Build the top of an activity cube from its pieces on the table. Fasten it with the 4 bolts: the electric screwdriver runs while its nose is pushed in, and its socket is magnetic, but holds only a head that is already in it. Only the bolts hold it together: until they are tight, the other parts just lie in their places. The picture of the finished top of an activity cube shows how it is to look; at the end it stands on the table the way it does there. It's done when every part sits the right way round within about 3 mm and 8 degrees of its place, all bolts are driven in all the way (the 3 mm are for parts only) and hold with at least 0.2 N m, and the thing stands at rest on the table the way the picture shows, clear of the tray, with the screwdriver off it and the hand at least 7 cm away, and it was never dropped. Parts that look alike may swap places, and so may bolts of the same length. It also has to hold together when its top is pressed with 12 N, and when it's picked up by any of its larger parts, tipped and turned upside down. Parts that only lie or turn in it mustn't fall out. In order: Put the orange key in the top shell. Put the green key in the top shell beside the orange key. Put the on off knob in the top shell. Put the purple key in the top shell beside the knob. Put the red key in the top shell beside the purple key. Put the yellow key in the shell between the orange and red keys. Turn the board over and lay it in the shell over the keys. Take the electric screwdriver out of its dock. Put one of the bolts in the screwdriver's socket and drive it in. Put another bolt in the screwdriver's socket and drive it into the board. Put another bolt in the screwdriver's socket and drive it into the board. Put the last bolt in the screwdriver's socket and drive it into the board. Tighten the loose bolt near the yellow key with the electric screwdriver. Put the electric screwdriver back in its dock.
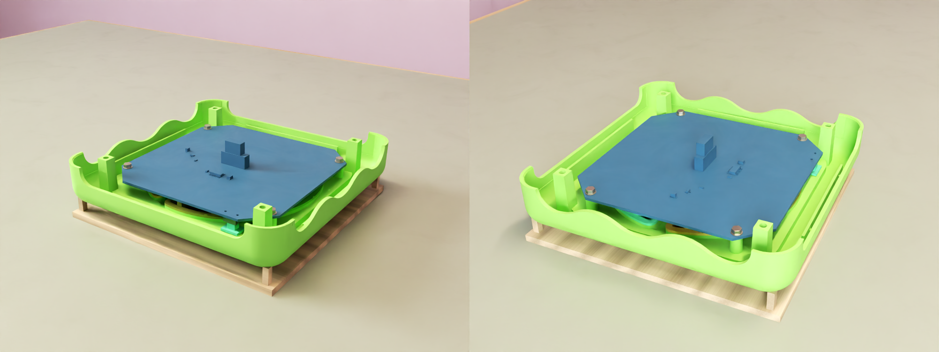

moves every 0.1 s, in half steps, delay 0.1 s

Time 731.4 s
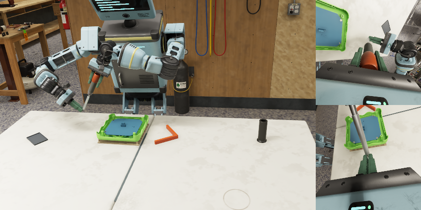C526 R388684631573568488484500401003e320643709 L409647628452587506414451513035e507625616

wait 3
R500500500
R502496502
R504494501
hold
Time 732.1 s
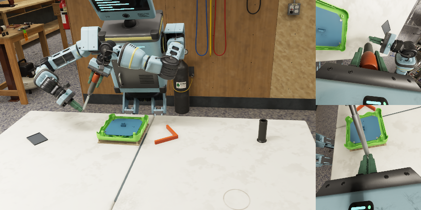C526 R388683631572568488484501401003e320643709 L409646628452587506414451513035e507625616

R502498500498500500515
R502500500498500500511
hold
hold
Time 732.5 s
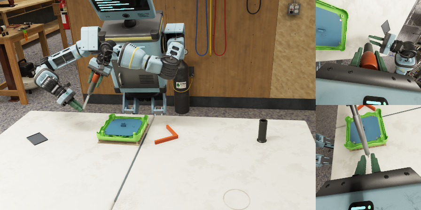C526 R388683631572568488484500401015e320642709 L409646628451587506414451513035e507625616

hold
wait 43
R498496500 L502496500
R488488502 L508484499
R476476504 L518470499
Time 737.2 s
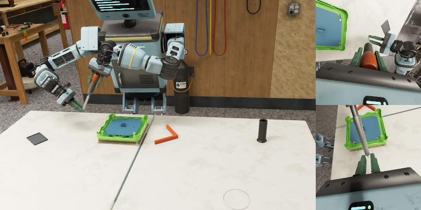C526 R388683631572568488484500401014e320642709 L409646628451587506414451513035e508625616

R459460507 L536458498500498498500
R447442508 L555456500501494492500
R443426509 L576466506501490484500e541464492
R447424510 L589484512503488477500
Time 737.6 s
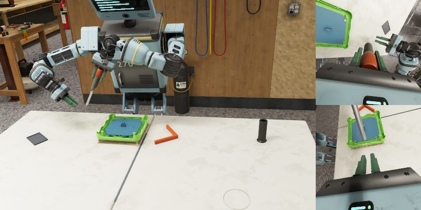C526 R380674633572568488484500401014e317635713 L416638627453588505413453511035e512621614

R457432507 L597502513502484475500
R466446503 L598514515504482473500
R478462503 L598524517503482469500
R488474502 L594528518501482469500e551466502
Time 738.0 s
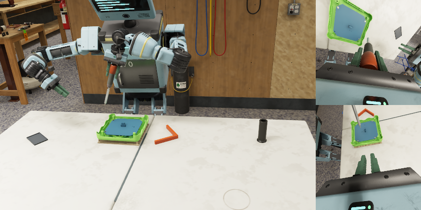C526 R370660634572568488484499401014e315626716 L436638630469595503405469501035e522616613

R494488501 L590534520499482470500e553460504
L588540521498482472500
L576552518498484476500e539486506
L561560515499486480500e533488507
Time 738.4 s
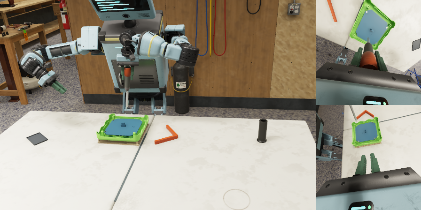C526 R368656634572568488484499401014e315624717 L456645634490600499401490488035e533611614

L540562508498490488500
L521558503499496494500
L508546501
L502526500
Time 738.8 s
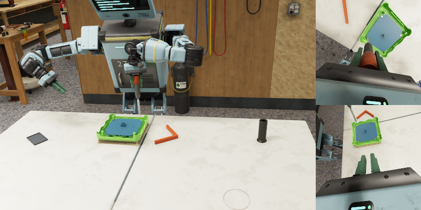C526 R369657634572568488484500401014e315624717 L465659636500600498402500481035e538613615

L500512500
hold
hold
hold
